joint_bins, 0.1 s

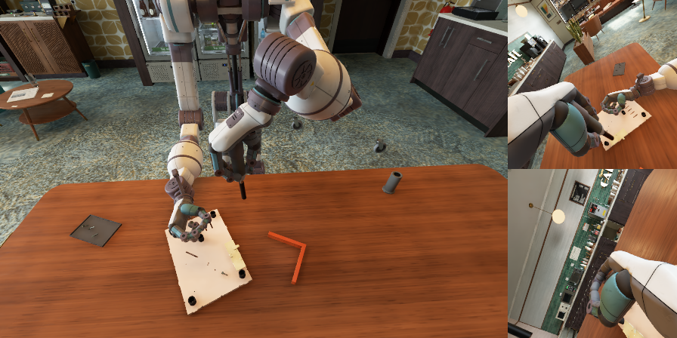R joints 15 2 -2 85 112 -22 -8, 743 -90 915, 50 84 20, 87 -49 -7, 0, tips 24 51 133, 28 65 134, 9 56 79. L joints 65 20 -38 92 64 -93 -24, 719 16 1117, 1 9 -100, -32 94 9, 16, tips 20 -33 152, 33 -75 155, 9 -65 154. Torso joints 555. Base. Camera 1112 38 1487, -73 3 -68, 5 100 -2

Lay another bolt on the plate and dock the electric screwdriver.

128 128 128 128 128 128 128 1 128 128 128 128 128 128 128 128 128 130 122 125 121 126 131 126 3 128 128 128 128 128 128 128 128 128 128 128 128 128
